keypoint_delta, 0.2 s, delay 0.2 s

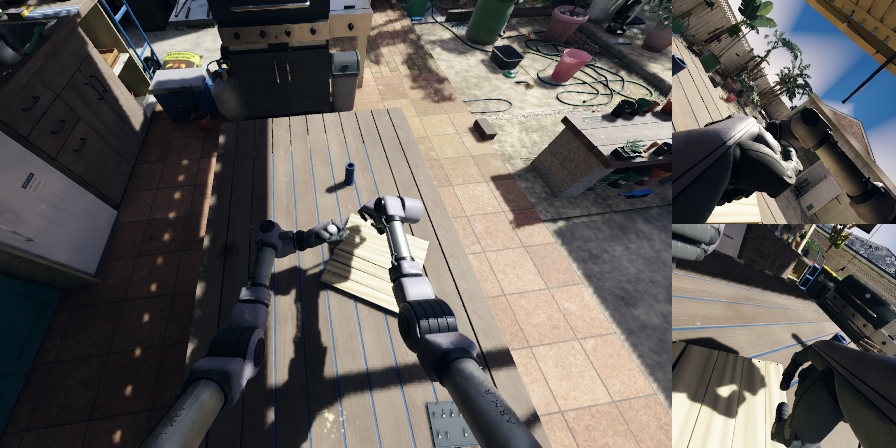R 124 768 448, -1 100 0, -61 0 79, 5, tips 15 32 108, 22 61 110, 5 44 74, -11 40 66, -27 38 59. L 39 628 302, 84 -11 -53, -52 8 -85, 0, tips 36 -60 104, 21 -35 71, 5 -34 70, -10 -30 65, -26 -31 58. Base. Head 0 60. Camera 1590, 0 87 50, 100 0 0

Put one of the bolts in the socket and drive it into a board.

R500500500497500503502500496t500500500i500500500m500500499r500500500l500500499 L501500502499500500499500500t499497498i501491484m500491487r499487489l498491490
